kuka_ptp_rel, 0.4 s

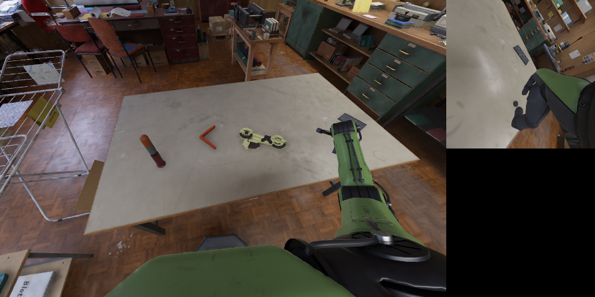R joints 26 41 62 -70 34, 510 -617 863, -20 -23 -95, 61 -79 6, 20, tips 16 23 107, 17 71 108, 6 44 74, -10 40 66. Torso joints 721. Base. Head -5 54. Camera 123 -6 1467, 59 -5 -81, -9 -100 0

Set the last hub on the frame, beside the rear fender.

PTP_REL {A1 0.05, A2 0.07, A3 0.14, A4 -0.20, A5 -0.06}
GRIP(19.4)
SET_torso({t1 -6.6})
SET_base({forward 0.0, left 0.0, turn_left 0.06})
